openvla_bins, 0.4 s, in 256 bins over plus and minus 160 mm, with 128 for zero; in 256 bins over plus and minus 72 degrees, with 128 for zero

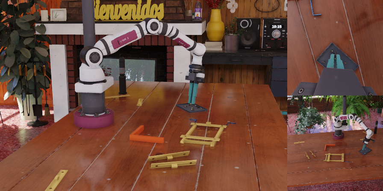R 229 28 1934, -13 99 4, -85 -13 51, 6. Camera 514, -1 -97 -23

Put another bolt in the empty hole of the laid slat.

124 131 89 119 64 135 16
